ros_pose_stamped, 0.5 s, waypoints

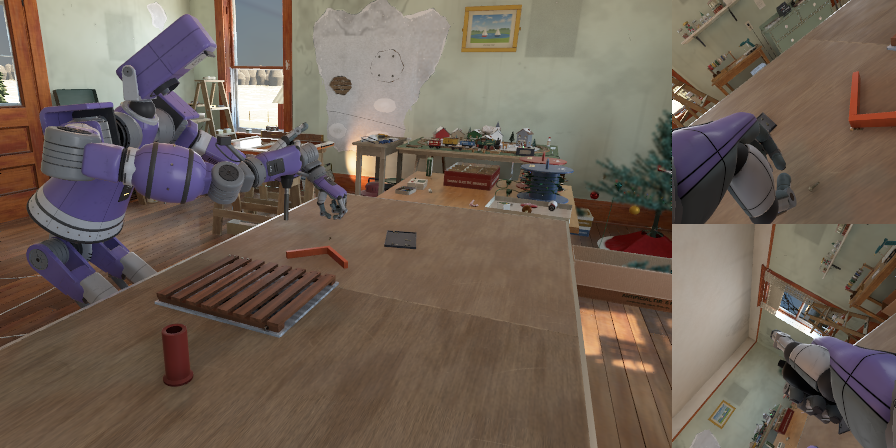R 595 -153 1090, -8 98 18, 99 6 11, 0, tips 66 95 79, 21 34 77, 5 29 64, -11 28 61. L 646 139 821, 3 -2 -100, -96 27 -4, 0, tips 18 -36 106, 18 -58 108, 7 -43 74, -10 -40 66. Base. Camera 903 -1244 1237, -17 94 -29, 98 18 2
right_pose: {position: {x: 0.5949, y: -0.1530, z: 1.0898}, orientation: {x: -0.408, y: -0.495, z: -0.549, w: 0.535}}
right_gripper: {position: 0.0000}
right_thumb: {thumb_x: 0.0662, thumb_y: 0.0952, thumb_z: 0.0794}
right_index: {index_x: 0.0209, index_y: 0.0342, index_z: 0.0770}
right_middle: {middle_x: 0.0053, middle_y: 0.0292, middle_z: 0.0639}
right_ring: {ring_x: -0.0114, ring_y: 0.0283, ring_z: 0.0607}
left_pose: {position: {x: 0.6461, y: 0.1388, z: 0.8207}, orientation: {x: -0.603, y: 0.798, z: -0.016, w: 0.009}}
left_gripper: {position: 0.0000}
left_thumb: {thumb_x: 0.0176, thumb_y: -0.0361, thumb_z: 0.1065}
left_index: {index_x: 0.0185, index_y: -0.0578, index_z: 0.1077}
left_middle: {middle_x: 0.0067, middle_y: -0.0432, middle_z: 0.0737}
left_ring: {ring_x: -0.0101, ring_y: -0.0404, ring_z: 0.0661}
base: {forward: 0.0000, left: 0.0000, turn_left: 0.000}

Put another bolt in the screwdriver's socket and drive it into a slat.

right_pose: {position: {x: 0.5948, y: -0.1531, z: 1.0899}, orientation: {x: -0.410, y: -0.496, z: -0.547, w: 0.535}}
right_thumb: {thumb_x: 0.0637, thumb_y: 0.0960, thumb_z: 0.0793}
right_index: {index_x: 0.0211, index_y: 0.0343, index_z: 0.0732}
right_middle: {middle_x: 0.0055, middle_y: 0.0310, middle_z: 0.0609}
right_ring: {ring_x: -0.0115, ring_y: 0.0294, ring_z: 0.0591}
left_pose: {position: {x: 0.6453, y: 0.1392, z: 0.7832}, orientation: {x: -0.663, y: 0.748, z: -0.012, w: 0.011}}
left_gripper: {position: 0.0005}
left_thumb: {thumb_x: 0.0176, thumb_y: -0.0357, thumb_z: 0.1065}
left_index: {index_x: 0.0184, index_y: -0.0583, index_z: 0.1074}
left_middle: {middle_x: 0.0066, middle_y: -0.0433, middle_z: 0.0731}
left_ring: {ring_x: -0.0101, ring_y: -0.0404, ring_z: 0.0662}
base: {forward: 0.0001, left: 0.0002, turn_left: 0.000}
